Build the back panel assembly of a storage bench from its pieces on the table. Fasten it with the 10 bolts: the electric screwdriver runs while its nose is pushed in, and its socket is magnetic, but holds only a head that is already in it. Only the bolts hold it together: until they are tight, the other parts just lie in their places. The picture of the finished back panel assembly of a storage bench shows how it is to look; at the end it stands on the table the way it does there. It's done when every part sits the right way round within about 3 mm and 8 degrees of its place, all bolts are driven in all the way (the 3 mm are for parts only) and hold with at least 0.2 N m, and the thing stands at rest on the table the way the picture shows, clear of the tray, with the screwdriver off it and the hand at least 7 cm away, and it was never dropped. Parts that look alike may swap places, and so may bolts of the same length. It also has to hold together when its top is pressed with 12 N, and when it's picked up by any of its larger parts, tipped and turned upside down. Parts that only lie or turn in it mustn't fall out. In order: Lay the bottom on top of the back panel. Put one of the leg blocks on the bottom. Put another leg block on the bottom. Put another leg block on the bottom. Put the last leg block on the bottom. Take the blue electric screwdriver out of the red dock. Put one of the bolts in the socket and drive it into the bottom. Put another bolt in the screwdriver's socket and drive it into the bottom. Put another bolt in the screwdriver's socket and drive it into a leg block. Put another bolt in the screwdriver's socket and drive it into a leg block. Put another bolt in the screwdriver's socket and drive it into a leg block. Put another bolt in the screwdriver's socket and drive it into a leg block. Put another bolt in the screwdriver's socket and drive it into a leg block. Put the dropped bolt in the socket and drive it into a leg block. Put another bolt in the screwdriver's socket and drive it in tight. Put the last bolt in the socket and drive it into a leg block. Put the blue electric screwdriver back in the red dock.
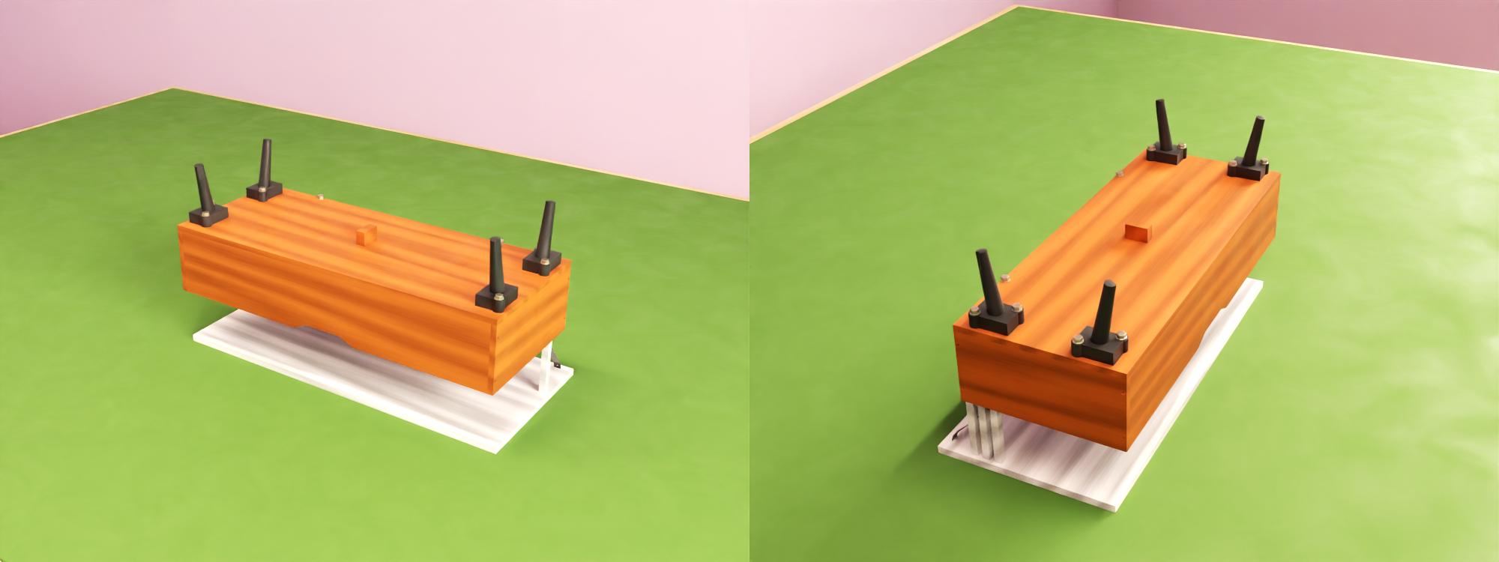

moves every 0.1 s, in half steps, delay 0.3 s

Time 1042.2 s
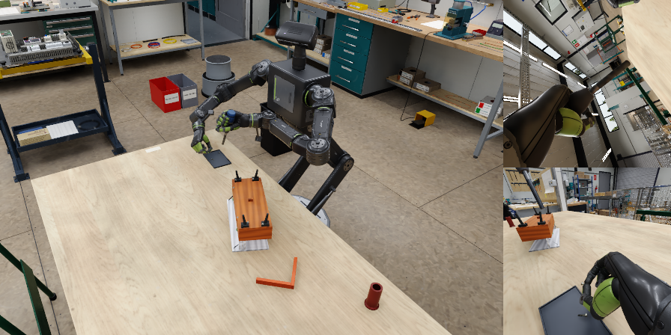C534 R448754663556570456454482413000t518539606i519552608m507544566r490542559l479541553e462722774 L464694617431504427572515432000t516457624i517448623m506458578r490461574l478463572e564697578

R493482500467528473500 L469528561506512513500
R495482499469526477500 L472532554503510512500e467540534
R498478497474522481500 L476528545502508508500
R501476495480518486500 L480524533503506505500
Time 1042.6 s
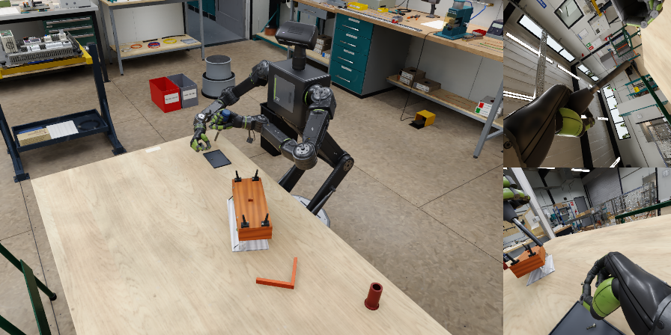C534 R445749662557539428430479432000t518539606i519552608m507544566r490542559l479541553e475732777 L454700634424498435562525426000t516457624i517448623m506458577r490461574l478463571e552710587

R508476493487510494500 L488520519502504503500
R512478493 L494516509
R510484497499500498500 L498506504
hold
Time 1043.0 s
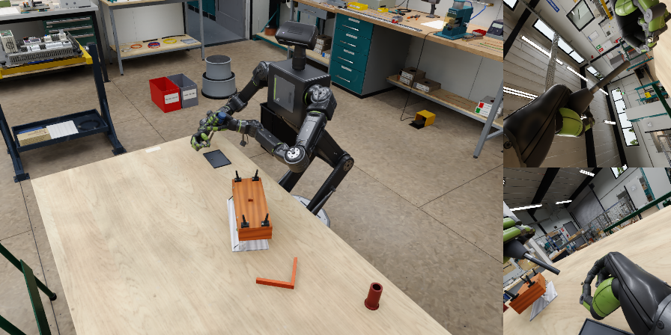C534 R444745661550519415418478447000t518539606i519552608m507544566r490542559l479541553e482738776 L449706642421494439557530424000t516457624i517448623m506458577r490461574l478463571e547715592

hold
hold
hold
hold
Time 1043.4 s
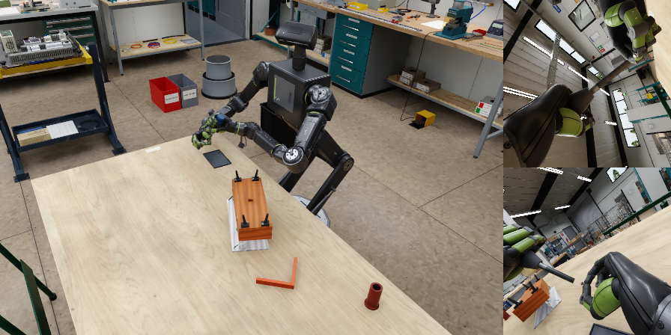C534 R445742660549517414417478449000t518539606i519552608m507544566r490542559l479541553e483738777 L448709644421493440556531423000t516457624i517448623m506458577r490461574l478463571e547717594

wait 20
R505496497
R509492495
R510490497
R508490498
R505490497
Rt499502499
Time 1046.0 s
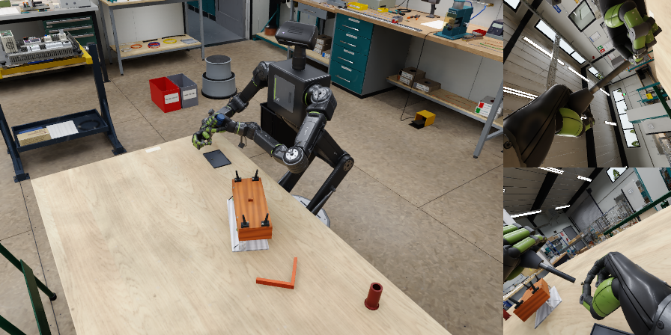C534 R446741660549517414417478448000t518539606i519552608m507544566r490542559l479541553e482738777 L448709644421493440556531423000t516457624i517448623m506458577r490461574l478463571e547717593

hold
R503498501
hold
hold
